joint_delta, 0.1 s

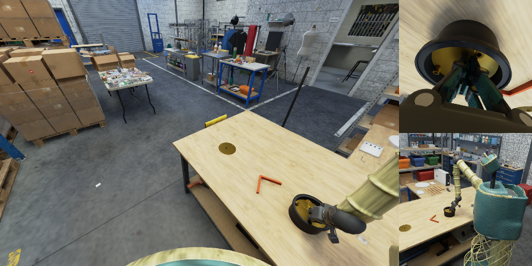R joints 136 36 -29 137 -12 37 -9, 442 -530 80, 40 -19 -90, 41 91 0, 3. Torso joints 705. Base. Camera 136 2 807, 79 2 -61, 3 -100 0

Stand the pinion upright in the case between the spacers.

R500501500499499499500514 B500500500
